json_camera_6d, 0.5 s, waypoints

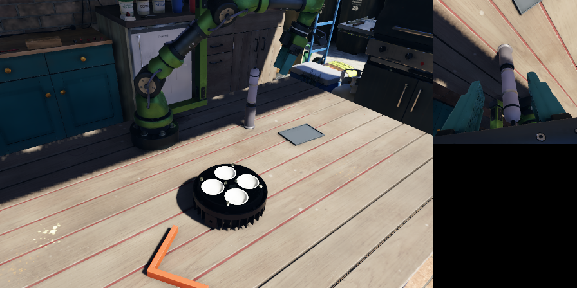R 226 -268 1067, -36 80 48, 11 55 -83, 58. Camera 590, 4 -83 -55
{"arm": {"position": [0.226, -0.268, 1.067], "rotation": [0.926, 0.243, 0.289, 0.114, 0.550, -0.828], "gripper": 0.058}}

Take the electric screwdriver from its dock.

{"arm": {"position": [0.135, -0.219, 1.088], "rotation": [0.993, -0.028, 0.112, 0.108, 0.554, -0.825], "gripper": 0.058}}
